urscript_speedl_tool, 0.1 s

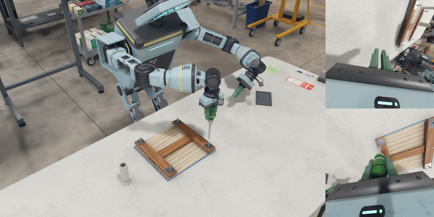R 189 903 1128, 0 100 0, -86 0 -51, 31. L 379 1011 1446, -62 69 -37, -61 -72 -33, 8. Base. Camera 1122, -3 60 80, 100 4 0

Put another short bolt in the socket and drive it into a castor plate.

speedl(in_tool([0.004, -0.003, 0.058, 0.00, 0.00, 0.00]), a=5) # right
rq_move(255) # right
speedl(in_tool([-0.058, -0.168, -0.119, 0.56, -0.17, 1.74]), a=5) # left
rq_move(234) # left
set_base([0.000, 0.000, 0.00])
